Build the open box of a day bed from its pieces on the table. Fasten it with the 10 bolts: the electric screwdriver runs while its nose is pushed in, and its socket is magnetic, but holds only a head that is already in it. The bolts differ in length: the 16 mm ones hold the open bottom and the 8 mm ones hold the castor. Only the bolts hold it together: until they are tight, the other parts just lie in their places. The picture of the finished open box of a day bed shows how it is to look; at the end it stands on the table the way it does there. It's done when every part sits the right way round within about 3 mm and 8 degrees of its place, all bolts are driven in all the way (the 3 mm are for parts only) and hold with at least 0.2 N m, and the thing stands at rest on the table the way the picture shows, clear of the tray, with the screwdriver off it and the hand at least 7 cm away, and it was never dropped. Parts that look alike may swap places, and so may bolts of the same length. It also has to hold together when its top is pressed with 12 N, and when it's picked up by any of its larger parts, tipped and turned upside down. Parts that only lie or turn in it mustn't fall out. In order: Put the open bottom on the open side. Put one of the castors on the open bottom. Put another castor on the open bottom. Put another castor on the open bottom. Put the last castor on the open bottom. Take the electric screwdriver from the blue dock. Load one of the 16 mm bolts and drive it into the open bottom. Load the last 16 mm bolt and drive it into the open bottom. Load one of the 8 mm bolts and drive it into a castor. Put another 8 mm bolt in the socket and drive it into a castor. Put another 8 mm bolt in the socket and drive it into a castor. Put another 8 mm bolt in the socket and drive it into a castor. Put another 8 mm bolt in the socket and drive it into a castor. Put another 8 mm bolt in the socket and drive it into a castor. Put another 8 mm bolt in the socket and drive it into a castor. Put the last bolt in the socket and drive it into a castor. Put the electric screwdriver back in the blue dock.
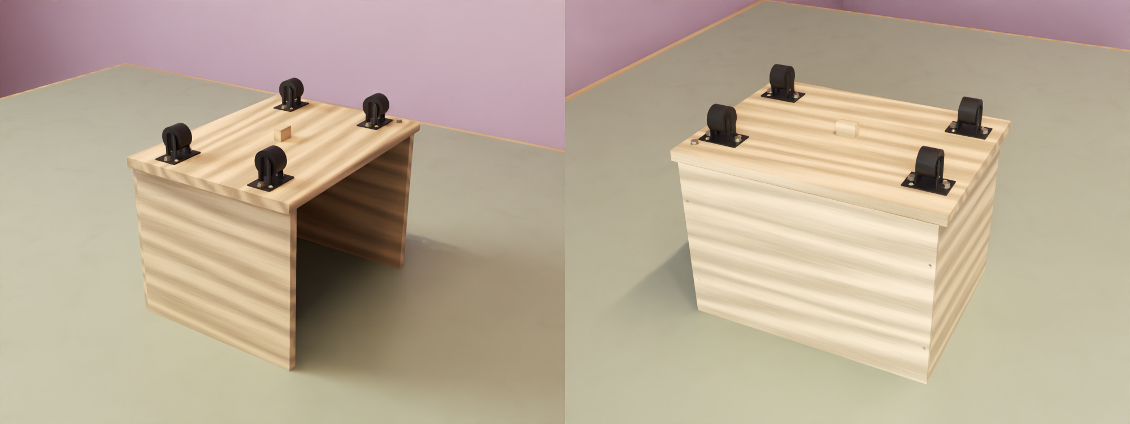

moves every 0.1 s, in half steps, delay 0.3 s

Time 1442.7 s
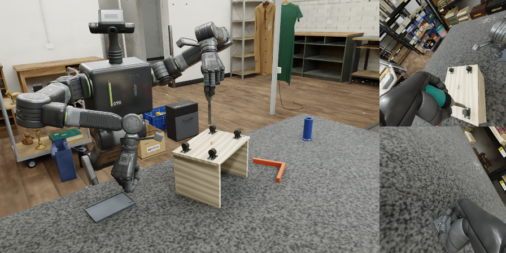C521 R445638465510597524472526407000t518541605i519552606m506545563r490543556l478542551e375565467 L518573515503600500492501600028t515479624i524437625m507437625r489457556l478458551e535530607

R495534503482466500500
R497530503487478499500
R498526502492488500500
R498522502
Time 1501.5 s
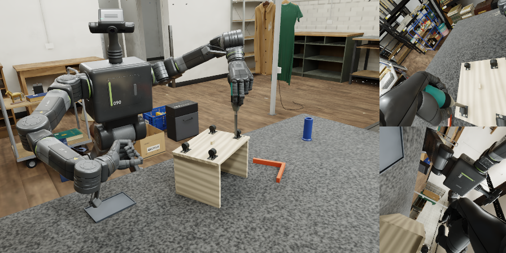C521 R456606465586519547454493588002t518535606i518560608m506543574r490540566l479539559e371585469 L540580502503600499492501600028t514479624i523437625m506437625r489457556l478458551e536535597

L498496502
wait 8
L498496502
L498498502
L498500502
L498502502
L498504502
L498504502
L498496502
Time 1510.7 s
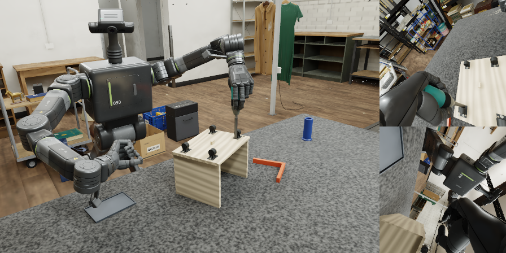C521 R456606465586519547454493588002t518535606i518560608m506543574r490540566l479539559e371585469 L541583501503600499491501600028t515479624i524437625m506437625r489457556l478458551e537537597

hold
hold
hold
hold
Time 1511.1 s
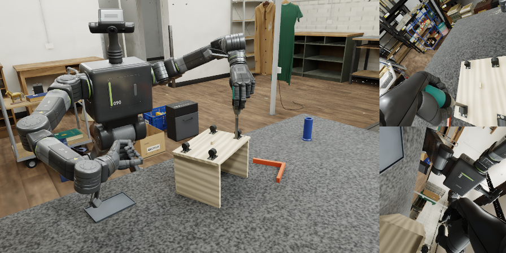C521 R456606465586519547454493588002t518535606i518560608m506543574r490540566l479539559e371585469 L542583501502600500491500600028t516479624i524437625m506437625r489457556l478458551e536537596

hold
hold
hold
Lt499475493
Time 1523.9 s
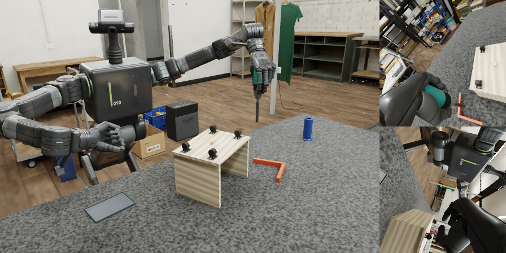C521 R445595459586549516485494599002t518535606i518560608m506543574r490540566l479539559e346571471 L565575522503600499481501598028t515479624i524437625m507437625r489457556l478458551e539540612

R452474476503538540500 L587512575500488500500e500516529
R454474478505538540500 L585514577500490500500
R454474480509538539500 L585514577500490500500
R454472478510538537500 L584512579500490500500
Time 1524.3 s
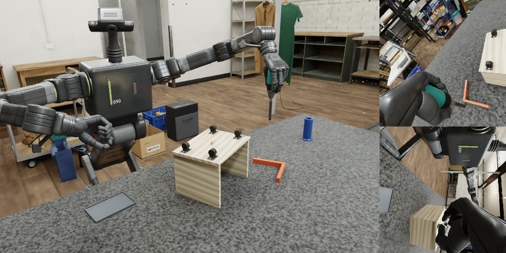C521 R435592454572570495512495599002t518535606i518560608m506543574r490540566l479539559e336563475 L581579536503600500474501596028t515479624i524437625m507437625r489457556l478458551e541545620

R452474478512538536500 L584514581500488498500
R452476476514538536500 L581512578500488498500e502506500
R451478474516538535500e503472503 L581512576502488498500
R451480474520538534500 L574508565502490500500
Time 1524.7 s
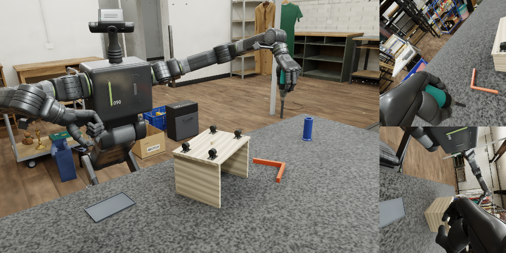C521 R426588448548586483538497593002t518535606i518560608m506543574r490540566l479539559e332559477 L598583551502600500467501594028t515479624i524437625m507437625r489457556l478458551e541548624

R453478472522538532500 L554504547
R455480471524538532500 L533506529502496500500
R456480471523536530500
R459480474522532526500 L503494503500498498500
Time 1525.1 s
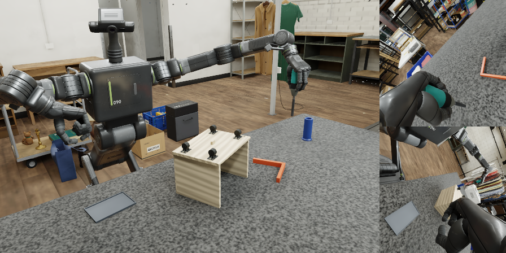C521 R416585443523596484560499580002t518535606i518560608m506543574r490540566l479539559e332554478 L613586566503600500460501592028t515479624i524437625m507437625r489457556l478458551e541549622

R467486483517524519500
R479490490511516512500
R489494496
R496498499
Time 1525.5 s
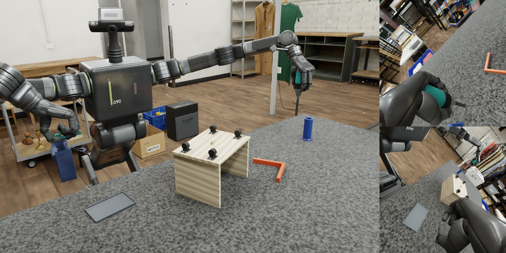C521 R406582438501600497577501563002t518535606i518560608m506543574r490540566l479539559e335550477 L618587569503600501458501591028t515479624i524437625m507437625r489457556l478458551e542549619

R498500500500500500500
hold
hold
R496498501
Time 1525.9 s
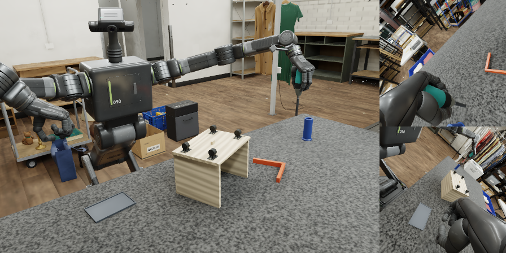C521 R404581436495600502582503558002t518535606i518560608m506543574r490540566l479539559e336550477 L618587569503600500458501591028t515479624i524437625m507437625r489457556l478458551e542549619

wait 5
B499507500
B498521500
B497537500
B496548501
B496552501
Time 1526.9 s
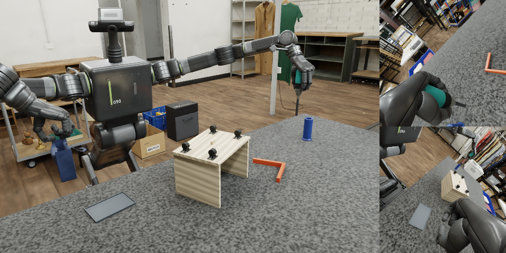C521 R404581437496600502582502558002t518535606i518560608m506543574r490540566l479539559e337550477 L618587569503600501458501591028t515479624i524437625m507437625r489457556l478458551e542549620

B496549501
B497540500
B498526500
hold
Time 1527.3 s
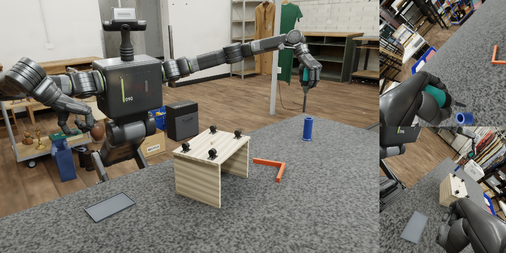C521 R419581449495600502582503558002t518535606i518560608m506543574r490540566l479539559e350549488 L633587582503600500458501591028t515479624i524437625m507437625r489457556l478458551e556549631

hold
hold
hold
hold
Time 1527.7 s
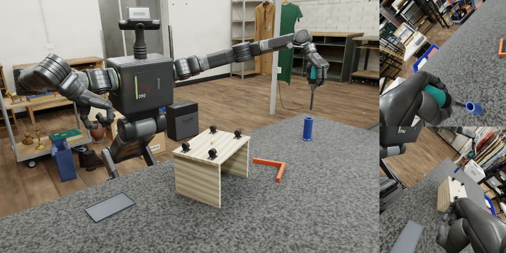C521 R428581456495600502582503558002t518535606i518560608m506543574r490540566l479539559e360550496 L642587589503600500458501591028t515479624i524437625m507437625r489457556l478458551e565549639

Lm499510496
hold
hold
hold
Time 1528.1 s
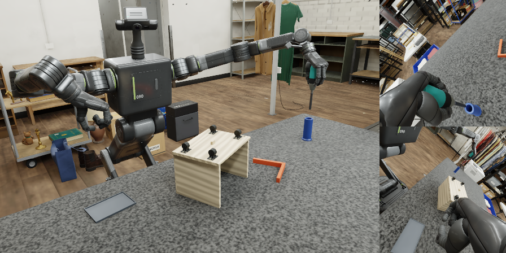C521 R427581455496600502582502558002t518535606i518560608m506543574r490540566l479539559e359550496 L641587588503600500458501591028t515479624i524437625m507437625r489457556l478458551e565549638

hold
hold
hold
hold
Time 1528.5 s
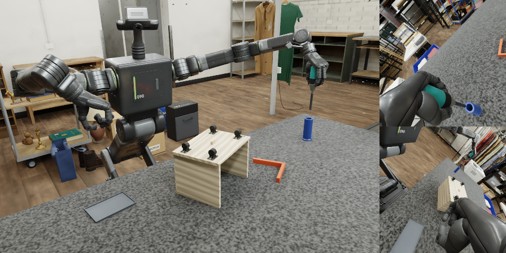C521 R427581455495600502582503558002t518535606i518560608m506543574r490540566l479539559e359550496 L641587589503600500458501591028t515479624i524437625m507437625r489457556l478458551e565549639

hold
L494502499
L493510497
L494522499
L494528499
L494526501
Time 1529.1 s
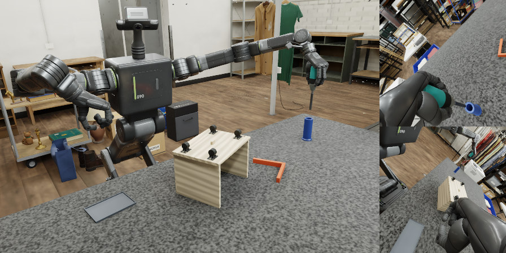C521 R427581455495600502582503558002t518535606i518560608m506543574r490540566l479539559e359550496 L641587589503600500458501591028t515479624i524437625m507437625r489457556l478458551e565549639

L496518501t502475493
L496508501
hold
hold
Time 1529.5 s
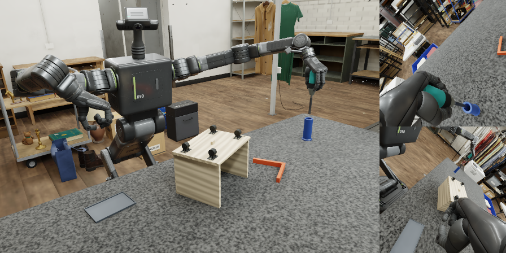C521 R427581455495600502582503558002t518535606i518560608m506543574r490540566l479539559e359550496 L641593588503600500458501591028t515479624i524437625m507437625r489457556l478458551e565552641

hold
hold
hold
Lt501475493
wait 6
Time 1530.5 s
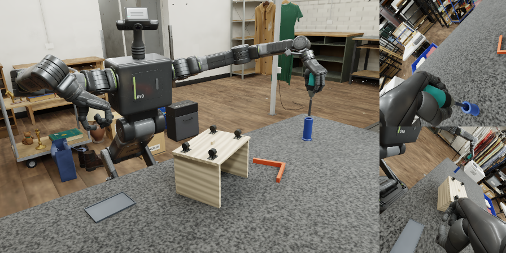C521 R427581455495600502582503558002t518535606i518560608m506543574r490540566l479539559e359550496 L641595588503600500458501591028t515479624i524437625m507437625r489457556l478458551e565553642

Li498513495
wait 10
L496504501
L495518503502500498500
L495534503
L497542503
L497546503
L497546503
L496546501
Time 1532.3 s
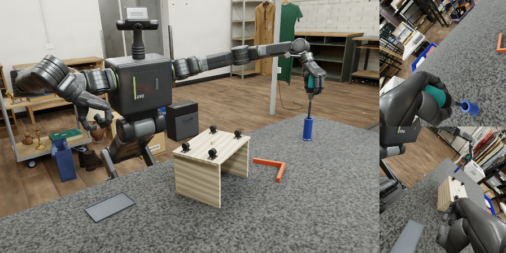C521 R427581455495600502582503558002t518535606i518560608m506543574r490540566l479539559e359550496 L640598589504600501458501591028t515479624i524437625m507437625r489457556l478458551e565554644

L496546499
L498546500e500510502
L498542500
L498536500
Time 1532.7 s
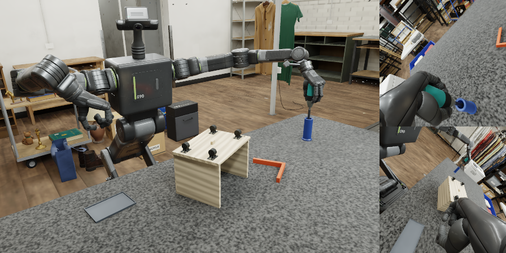C521 R427581455495600502582503558002t518535606i518560608m506543574r490540566l479539559e359550496 L640608589504600501458501591028t515479624i524437625m507437625r489457556l478458551e565558646

L496528499
L496520501
L498514500
L498512500
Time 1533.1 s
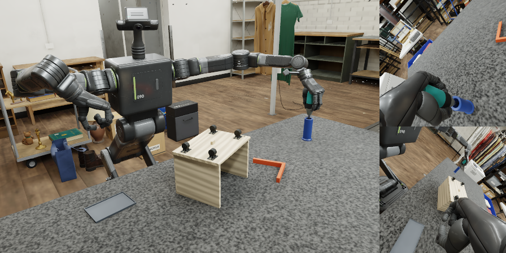C521 R427581455495600502582503558002t518535606i518560608m506543574r490540566l479539559e359550496 L640618589504600501458501591028t515479624i524437625m507437625r489457556l478458551e566561646

L498510500
L498506500
L498500500
hold
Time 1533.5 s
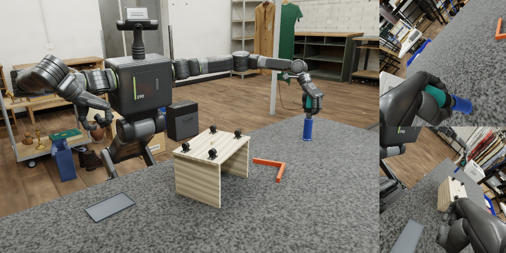C521 R427581455495600502582503558002t518535606i518560608m506543574r490540566l479539559e359550496 L640622589504600501458501591028t515479624i524437625m507437625r489457556l478458551e566562646

hold
L496494501
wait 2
L498496500t501487497i499506498m500505498
Lt501500500i500501500m500501500
Lt500501500i500499500m500499500
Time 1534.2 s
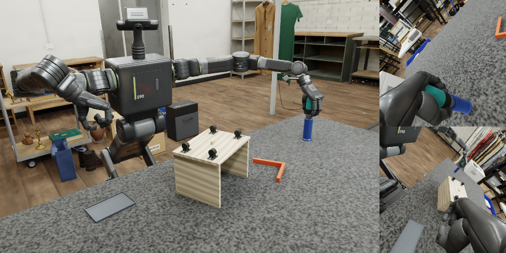C521 R427581455495600502582503558002t518535606i518560608m506543574r490540566l479539559e359550496 L640624589504600501458501591028t515479624i524437625m507437625r489457556l478458551e566563646

Lt500501500i500498500m500498500
Lt499501500i500498500m500498500
Lt500502500i500498500m500497500
Lt499507500i500489500m500488500r500501502l500501503
Lt499512500i500484500m500483500r501502507
Lt499515500i500484500m500484500r501501507l501502506
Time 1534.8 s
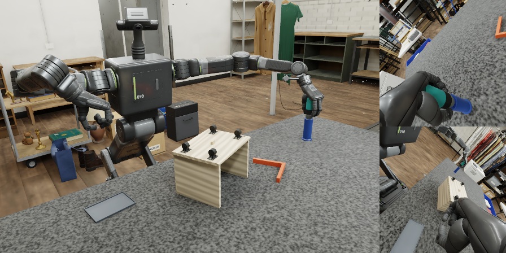C521 R427581455495600502582503558002t518535606i518560608m506543574r490540566l479539559e359550496 L641624589504600501458501591033t516483624i524434625m507435626r489457556l478458551e566563646

L496496501t500512500r501501506l501501503
Lt500508500r500501506
Lt501503500r500500507l500500502
L498492500t501500500r500500507l500500503
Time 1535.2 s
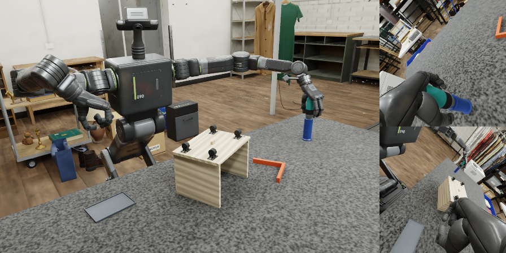C521 R427581455495600502582503558002t518535606i518560608m506543574r490540566l479539559e359550496 L641623589504600501458501591061t515494624i524419625m507418626r490459561l478460554e566563646

L498478500t500497500r500500505l500500502
L498460500t500496500l500500502
L500442500t500495500r500501500
L500432500t500494500r500501497
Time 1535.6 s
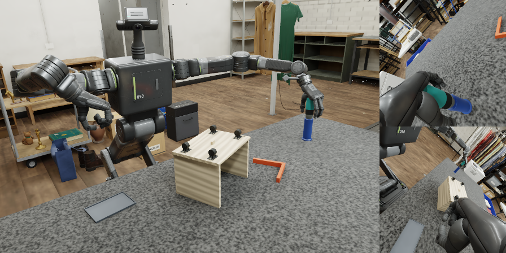C521 R427581455495600502582502558002t518535606i518560608m506543574r490540566l479539559e359550496 L640623589504600501458501591072t515502624i524415625m507415626r490459569l478461558e566563646

L498428498t500494500r500500495l501500500
L496430501
L497430503r500500498e498470492
L498430502r500500499
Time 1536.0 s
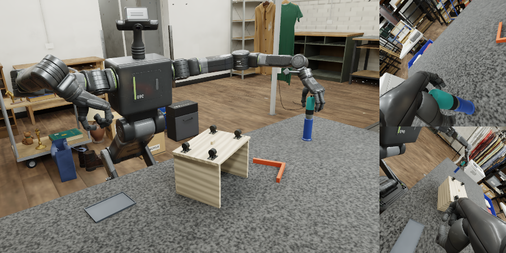C521 R427581455495600502582503558002t518535606i518560608m506543574r490540566l479539559e359550496 L641614588504600501458501591066t515496624i524415625m507415626r490460570l478461560e566560645

L498430502
L498440502
L498446500
L498462500
